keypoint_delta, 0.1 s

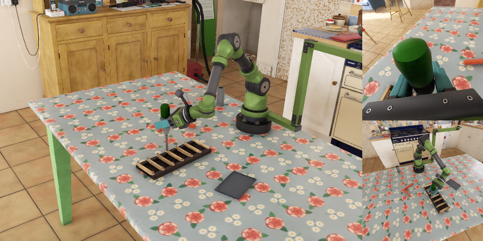R -69 665 1362, -79 47 39, 41 -6 91, 42. Camera 814, 1 43 90, 100 -2 0

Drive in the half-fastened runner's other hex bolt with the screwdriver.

R501504501503499509495501491
